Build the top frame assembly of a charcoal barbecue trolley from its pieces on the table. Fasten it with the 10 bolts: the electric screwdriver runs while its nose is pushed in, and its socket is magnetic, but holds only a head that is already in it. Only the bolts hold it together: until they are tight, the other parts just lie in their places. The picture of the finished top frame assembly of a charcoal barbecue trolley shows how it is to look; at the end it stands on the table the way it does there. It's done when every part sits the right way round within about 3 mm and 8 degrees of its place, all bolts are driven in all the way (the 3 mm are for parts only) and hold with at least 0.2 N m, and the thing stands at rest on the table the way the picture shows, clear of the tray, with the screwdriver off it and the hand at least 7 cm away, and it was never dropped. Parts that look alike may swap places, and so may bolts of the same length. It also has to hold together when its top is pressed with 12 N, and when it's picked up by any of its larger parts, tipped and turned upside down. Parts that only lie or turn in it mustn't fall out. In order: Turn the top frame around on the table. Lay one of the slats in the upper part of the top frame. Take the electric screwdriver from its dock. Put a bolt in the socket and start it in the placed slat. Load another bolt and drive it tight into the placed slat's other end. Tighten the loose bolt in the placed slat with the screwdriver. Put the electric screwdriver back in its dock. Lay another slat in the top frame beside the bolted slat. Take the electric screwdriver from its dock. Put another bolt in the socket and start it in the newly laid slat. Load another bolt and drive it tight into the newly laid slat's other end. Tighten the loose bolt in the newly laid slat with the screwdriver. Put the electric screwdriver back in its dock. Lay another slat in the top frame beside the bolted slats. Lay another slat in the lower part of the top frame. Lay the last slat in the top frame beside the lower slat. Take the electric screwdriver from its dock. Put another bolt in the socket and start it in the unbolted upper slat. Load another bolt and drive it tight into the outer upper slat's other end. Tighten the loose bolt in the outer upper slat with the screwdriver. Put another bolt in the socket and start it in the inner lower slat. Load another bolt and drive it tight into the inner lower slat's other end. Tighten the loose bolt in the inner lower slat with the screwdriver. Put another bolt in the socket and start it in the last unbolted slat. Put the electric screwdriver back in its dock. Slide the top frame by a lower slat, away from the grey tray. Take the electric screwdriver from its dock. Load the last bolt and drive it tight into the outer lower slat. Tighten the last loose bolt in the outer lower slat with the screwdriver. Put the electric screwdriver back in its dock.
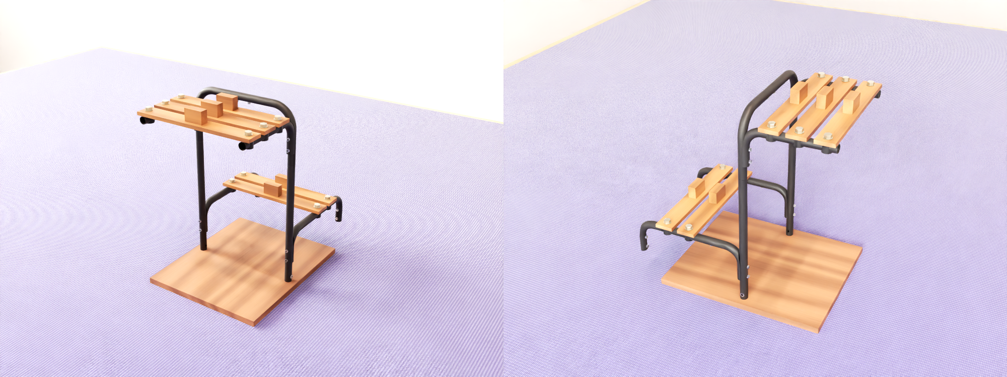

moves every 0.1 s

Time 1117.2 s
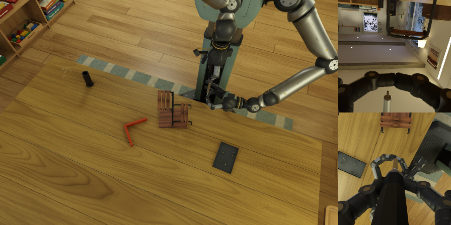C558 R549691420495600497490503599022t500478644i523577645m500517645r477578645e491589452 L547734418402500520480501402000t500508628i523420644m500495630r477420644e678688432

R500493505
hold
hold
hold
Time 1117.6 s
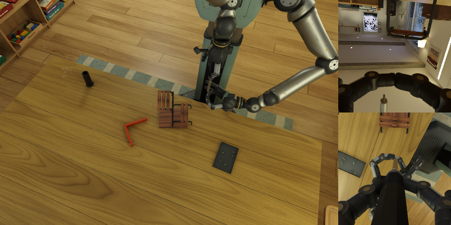C558 R549689421495600497490502599022t500478644i523577645m500517645r477578645e490588453 L547734418402500520480501402000t500508628i523420644m500495630r477420644e678688432

hold
hold
hold
hold
hold
hold
hold
hold
hold
hold
hold
hold
Rm500470485
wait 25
R498498502 L500500501501500499500
R493498504 L501501499504500497500
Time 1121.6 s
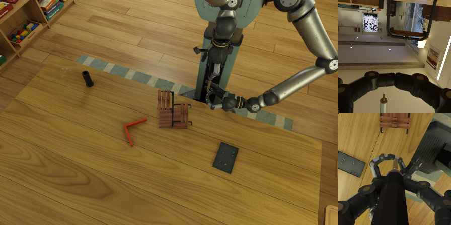C558 R548689421495600497490502599022t500478644i523577645m500517645r477578645e490588453 L548734418402500520480502402000t500508628i523420644m500495630r477420644e678688432

R484498504 L502503496508499494500
R474497503 L503505492513499489500
R465498501500501500500 L504508489518498485500t500498499i500499499m500504498r500499499
R458500497500502500500 L505508486522497483500t500497499
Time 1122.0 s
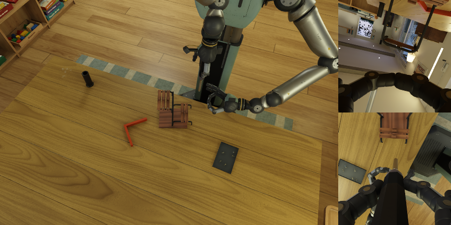C558 R536689421495600497491502600022t500478644i523577645m500517645r477578645e482588457 L549738413403513519485528405000t500508628i523420644m500495630r477420644e679686431

R456503493500503500500e473503514 L506509486524495482500
R455504489500503500500 L507510485524493481500
R456504487499503500500 L507510485524492481500
R456504487499504500500 L507510485524491481500m500505497
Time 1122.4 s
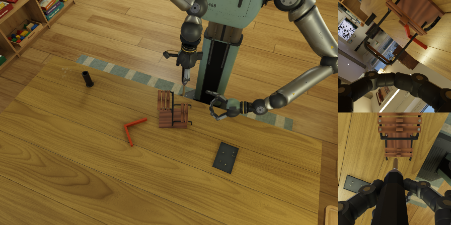C558 R517691415495600497495503600022t500478644i523577645m500517645r477578645e470590463 L553743406407533518507561421000t500507628i523419643m500495630r477419643e680683428

R455504487500504501500 L506511486523489481500i500498500m500504497r500499500
R454504487500503501500e485505509 L506512485523487481500t500500499i500492496m500501498r500491496
R457504487499503500500 L506512486522486481500t500502500i500484490m500498500r500484490
R462504489499503500500 L507510486521485482500t500504501i500484488m500495501r500482487
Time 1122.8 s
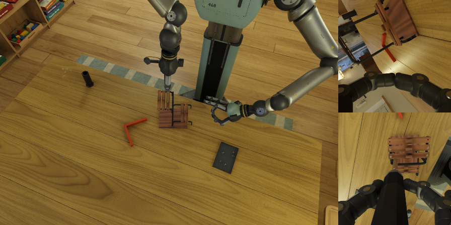C558 R498694409495600497500503600022t500478644i523577645m500517645r477578645e462593467 L556748400416552515539577450000t500508628i523408637m500494630r477407637e678682425

R469505492 L507510485521484482500t500503501i500487491m500496501
R480504495500502501500 L507511485520482482500t500503500i500492494m500496500
R489502498 L506511485519481482500t500502500m500498500
R496501500 L507511486518480483500
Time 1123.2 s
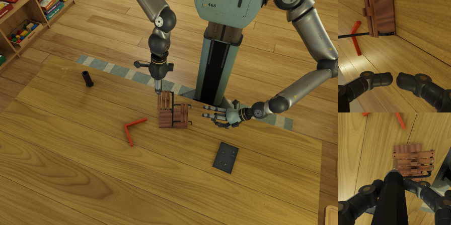C558 R490696406494600498502503600022t500478644i523577645m500517645r477578645e460595468 L559754392428569512568573489004t500511629i523397629m500490630r477398630e674682421

R500500501499500500500 L506511486516479483500t500501500m500499500
L506512486515478483500
R500499501 L505511486514477483500t500501500
L505511487513476484500
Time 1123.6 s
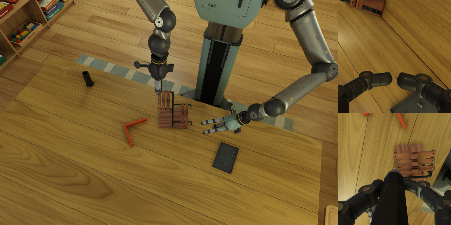C558 R490697406494600497502503600022t500478644i523577645m500517645r477578645e459596468 L562759386444583507580552529005t500512629i523397629m500489630r477398629e667684417

L505512486512474484500e477502487
L506512485511474485500
L506511485510474485500t500501500m500499500
L506511485508473485500
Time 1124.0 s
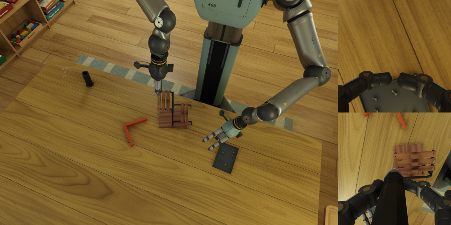C558 R490697406494600497502503600022t500478644i523577645m500517645r477578645e459596468 L565765379462592503570527566006t500513629i523397629m500489630r477398629e658685413

L507511485506472485500
L507511486505472486500
L507511485504471487500t500501500m500499500
L506511486502471487500
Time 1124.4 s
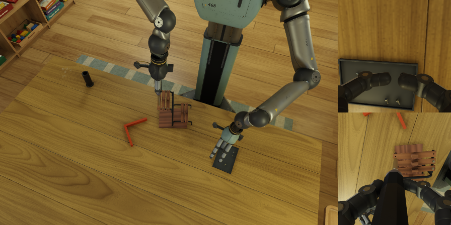C558 R490697406494600497502503600022t500478644i523577645m500517645r477578645e459596468 L568771371481598498540510591008t500513629i523397629m500488631r477398629e647687409

L506511486501472487500
L505510488499474489500
L505507490498479491500
L504505494499485493500
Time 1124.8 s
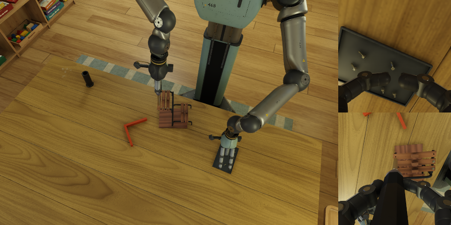C558 R490697406494600497502503600022t500478644i523577645m500517645r477578645e459596468 L571775366497600494507506600009t500514629i523397629m500488631r477398629e636688408

L502503497499491496500
hold
hold
hold
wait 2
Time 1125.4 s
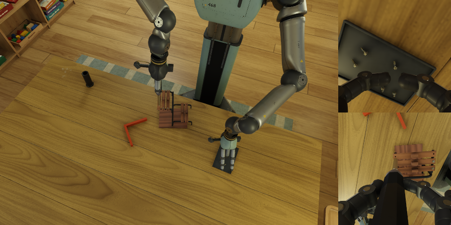C558 R490697406494600497502503600022t500478644i523577645m500517645r477578645e459596468 L571776365500600493502507600009t500514629i523397629m500488631r477398629e633688407

hold
hold
hold
hold
hold
hold
hold
hold
hold
hold
hold
hold
hold
hold
hold
hold
hold
hold
hold
hold
hold
Rm500471485
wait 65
R500501501
R500503501
R500505501
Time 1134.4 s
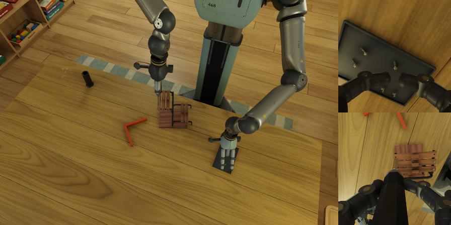C558 R490698406494600497502503600022t500478644i523577645m500517645r477578645e459596468 L571776365500600493502507600009t500514629i523397629m500488631r477398629e633688407

R500505501
R500504501
R500502501
hold
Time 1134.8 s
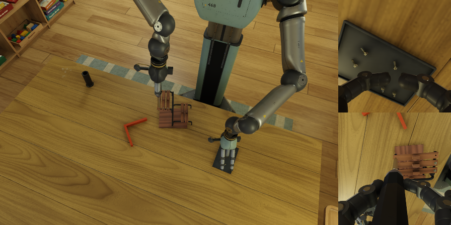C558 R490700406494600497502503600022t500478644i523577645m500517645r477578645e459598467 L571776365500600493502507600009t500514629i523397629m500488631r477398629e633688407

hold
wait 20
R501499501
R501500501
R501500501
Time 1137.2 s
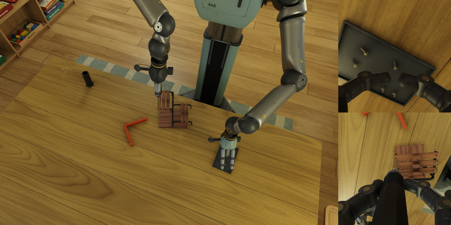C558 R490701406494600497502503600022t500478644i523577645m500517645r477578645e459598467 L571776365500600493502507600009t500514629i523397629m500488631r477398629e633688407

R501500501
hold
R500500502
R500500502
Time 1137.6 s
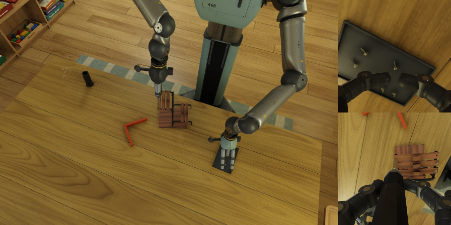C558 R490701406494600497502503600022t500478644i523577645m500517645r477578645e459598466 L571776365500600493502507600009t500514629i523397629m500488631r477398629e633688407

R500500502
R500500501
R501500501
R501498501
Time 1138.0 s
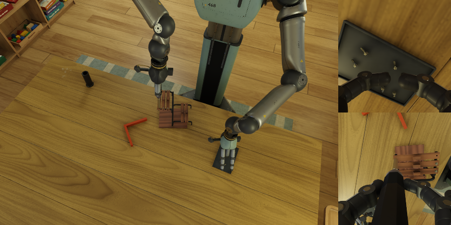C558 R490702406494600497502503600022t500478644i523577645m500517645r477578645e459598466 L571776365500600493502507600009t500514629i523397629m500488631r477398629e633688407

R500498502
hold
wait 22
R501498501
R501497501
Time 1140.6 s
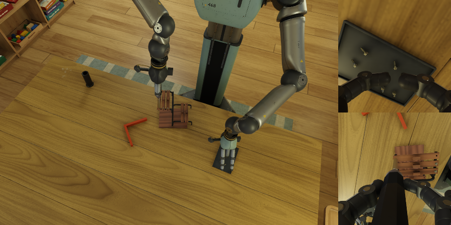C558 R490701406494600497502503600022t500478644i523577645m500517645r477578645e459598466 L571776365500600493502507600009t500514629i523397629m500488631r477398629e633688407

R501496501
R501495501
hold
R500498501
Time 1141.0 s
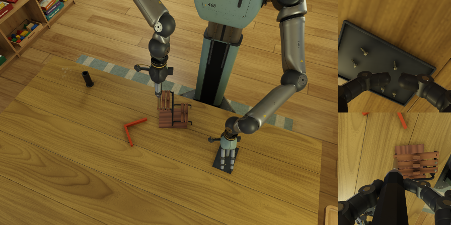C558 R490700406494600497502503600022t500478644i523577645m500517645r477578645e459598467 L571776365500600493502507600009t500514629i523397629m500488631r477398629e633688407

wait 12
Rt500521491
hold
hold
hold
hold
hold
hold
hold
hold
hold
hold
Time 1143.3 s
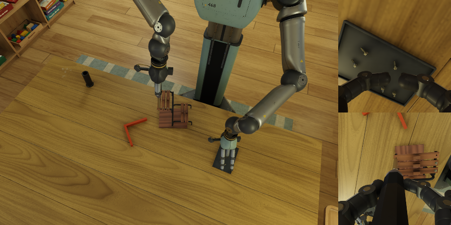C558 R490701406494600497502503600021t500478644i523577645m500517645r477578645e459598467 L571776365500600493502507600009t500514629i523397629m500488631r477398629e633688407

hold
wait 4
R500499502
R500500502
hold
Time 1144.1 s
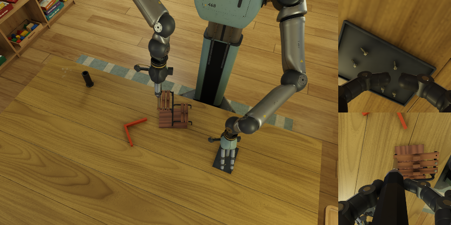C558 R490701406494600497502503600021t500478644i523577645m500517645r477578645e459598467 L571776365500600493502507600009t500514629i523397629m500488631r477398629e633688407

R500500501
hold
R501500501
hold
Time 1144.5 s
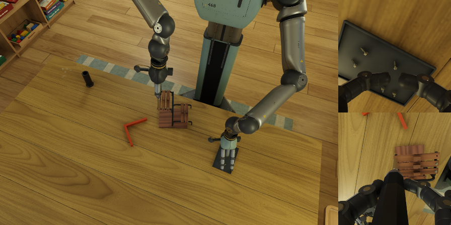C558 R490701406494600497502503600021t500478644i523577645m500517645r477578645e459599466 L571776365500600493502507600009t500514629i523397629m500488631r477398629e633688407

R500500502
R500498502
hold
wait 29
R500497501
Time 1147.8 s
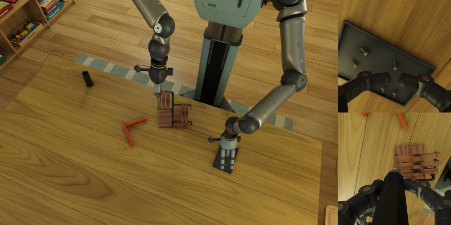C558 R490701406494600497502503600021t500478644i523577645m500517645r477578645e459599466 L571776365500600493502507600009t500514629i523397629m500488631r477398629e633688407

R500495502
R501494502
hold
hold
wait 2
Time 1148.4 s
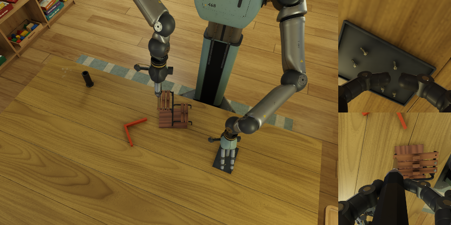C558 R490700406494600497502503600021t500478644i523577645m500517645r477578645e459598467 L571776365500600493502507600009t500514629i523397629m500488631r477398629e633688407

hold
hold
hold
hold
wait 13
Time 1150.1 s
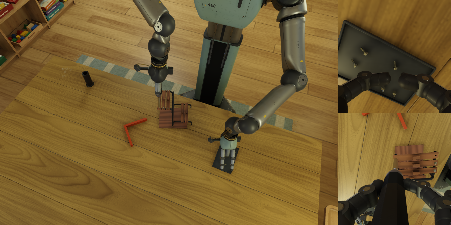C558 R490700406494600497502503600021t500478644i523577645m500517645r477578645e459598467 L571776365500600493502507600009t500514629i523397629m500488631r477398629e633688407

hold
R501499502
R501500502
R501500501
R501500501
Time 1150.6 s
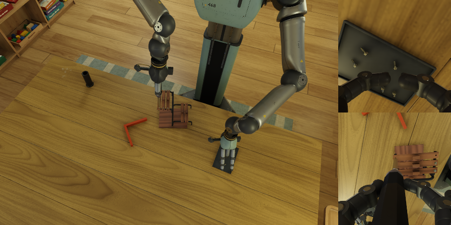C558 R490701406494600497502503600021t500478644i523577645m500517645r477578645e459598467 L571776365500600493502507600009t500514629i523397629m500488631r477398629e633688407

R501500501
hold
R500499501
R500500502
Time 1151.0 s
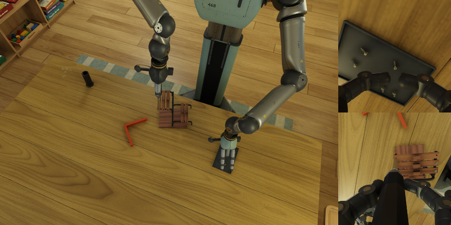C558 R490701406494600497502503600021t500478644i523577645m500517645r477578645e459598466 L571776365500600493502507600009t500514629i523397629m500488631r477398629e633688407

hold
R500500501
R500498501
hold
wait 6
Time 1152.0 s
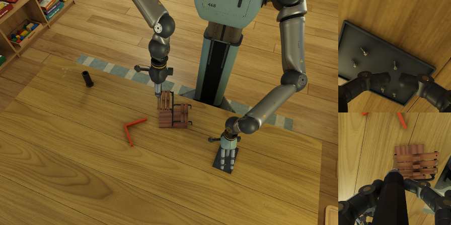C558 R490701406494600497502503600021t500478644i523577645m500517645r477578645e459599466 L571776365500600493502507600009t500514629i523397629m500488631r477398629e633688407

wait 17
R501497501
R501493501
R501489502
R500488502500500499500
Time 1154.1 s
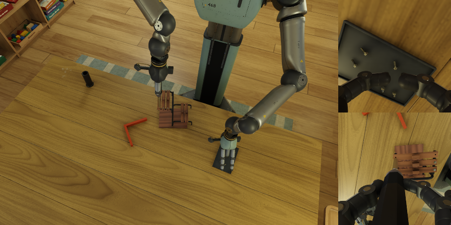C558 R490699406494600497502503600021t500478644i523577645m500517645r477578645e459598467 L571776365500600493502507600009t500514629i523397629m500488631r477398629e633688407

R500488501
R500491500
R500494501
R500498501
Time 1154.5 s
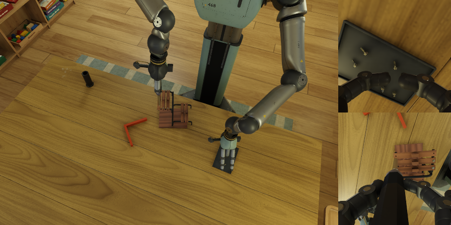C558 R490696406495600497502503600021t500478644i523577645m500517645r477578645e459596468 L571776365500600493502507600009t500514629i523397629m500488631r477398629e633688407

hold
R500500501
hold
hold
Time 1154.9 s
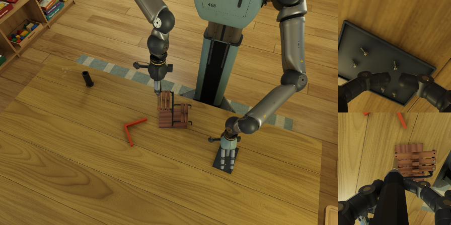C558 R490697406495600497502503600021t500478644i523577645m500517645r477578645e459597468 L571776365500600493502507600009t500514629i523397629m500488631r477398629e633688407

hold
hold
hold
hold
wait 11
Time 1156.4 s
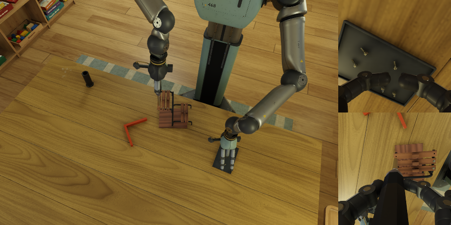C558 R490697406495600497502503600021t500478644i523577645m500517645r477578645e459597468 L571776365500600493502507600009t500514629i523397629m500488631r477398629e633688407

hold
hold
hold
hold
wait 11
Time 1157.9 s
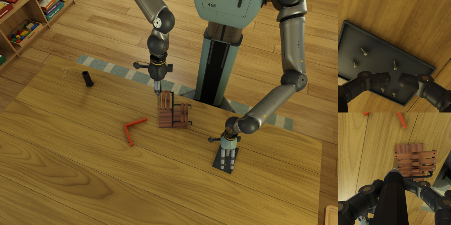C558 R490697406495600497502503600021t500478644i523577645m500517645r477578645e459597468 L571776365500600493502507600009t500514629i523397629m500488631r477398629e633688407

hold
hold
hold
hold
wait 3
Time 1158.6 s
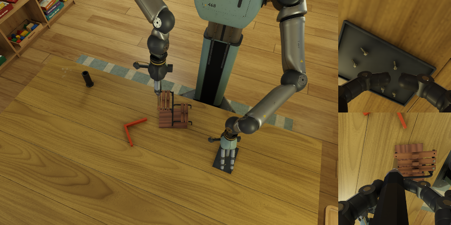C558 R490697406495600497502503600021t500478644i523577645m500517645r477578645e459597468 L571776365500600493502507600009t500514629i523397629m500488631r477398629e633688407

hold
hold
hold
hold
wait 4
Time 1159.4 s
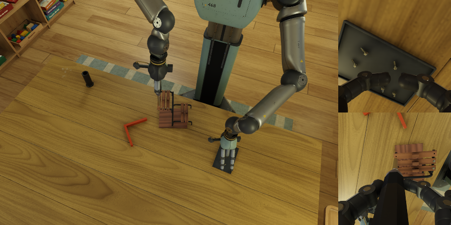C558 R490697406495600497502503600021t500478644i523577645m500517645r477578645e459597468 L571776365500600493502507600009t500514629i523397629m500488631r477398629e633688407

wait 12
Rt500520492
hold
hold
hold
hold
hold
hold
hold
hold
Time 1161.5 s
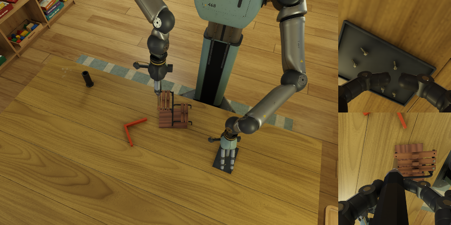C558 R490697406495600497502503600021t500478644i523577645m500517645r477578645e459597468 L571776365500600493502507600009t500514629i523397629m500488631r477398629e633688407

hold
hold
hold
hold
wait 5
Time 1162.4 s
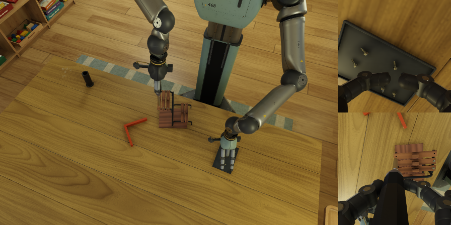C558 R490697406495600497502503600021t500478644i523577645m500517645r477578645e459597468 L571776365500600493502507600009t500514629i523397629m500488631r477398629e633688407

hold
hold
hold
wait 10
R500499501
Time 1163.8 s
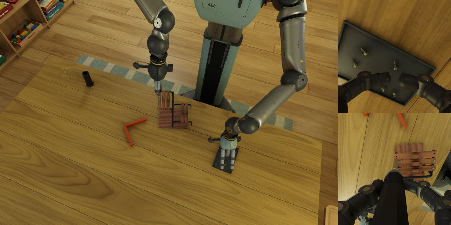C558 R490697406495600497502503600021t500478644i523577645m500517645r477578645e459597468 L571776365500600493502507600009t500514629i523397629m500488631r477398629e633688407

R500501501
R500502501
R500504501
R500505501
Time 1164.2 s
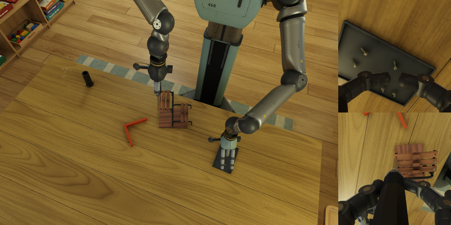C558 R490698405495600497502503600021t500478644i523577645m500517645r477578645e459597467 L571776365500600493502507600009t500514629i523397629m500488631r477398629e633688407

R500505502
R500504502
hold
hold
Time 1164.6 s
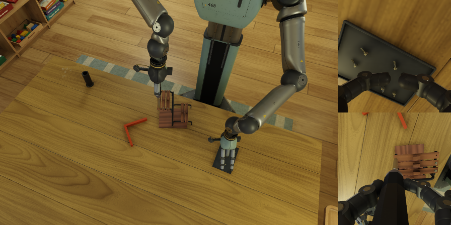C558 R490701406495600497502503600021t500478644i523577645m500517645r477578645e458599467 L571776365500600493502507600009t500514629i523397629m500488631r477398629e633688407

R501498501
hold
hold
hold
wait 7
